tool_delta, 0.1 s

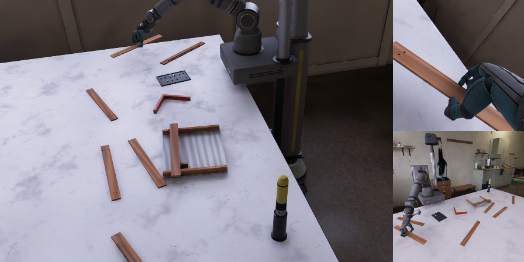R -378 985 2111, -20 97 -16, -64 0 77, 17, tips 14 18 91, 14 58 92, 6 37 53. Base. Camera 1802, -4 59 80, 100 6 0

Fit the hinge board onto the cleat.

R501500497500500500485t501511496i502488495m500500500 B500500500
